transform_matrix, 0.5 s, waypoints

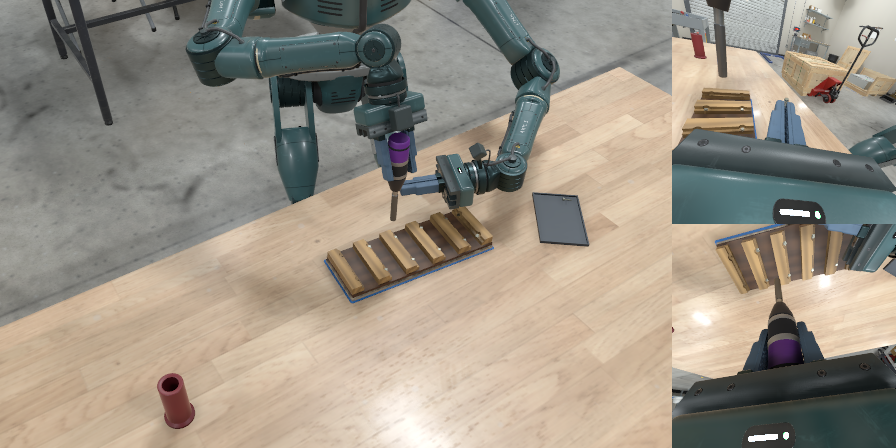R 577 -40 232, 40 11 -91, -27 96 0, 36. L 482 12 99, -8 -99 -8, -100 8 0, 2. Base. Camera 1403 -338 949, -70 16 -70, 22 98 1
right matrix: -0.877 -0.271 0.396 0.577 -0.247 0.963 0.112 -0.040 -0.412 0.001 -0.911 0.232; gripper: 0.036
left matrix: -0.010 -0.997 -0.076 0.482 -0.075 0.076 -0.994 0.012 0.997 -0.004 -0.076 0.099; gripper: 0.002
base: 0.000 0.000 0.000

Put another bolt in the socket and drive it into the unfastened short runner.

right matrix: -0.882 -0.262 0.390 0.493 -0.238 0.965 0.111 -0.003 -0.406 0.005 -0.914 0.264; gripper: 0.000
left matrix: -0.010 -0.997 -0.076 0.482 -0.075 0.076 -0.994 0.012 0.997 -0.005 -0.076 0.099; gripper: 0.004
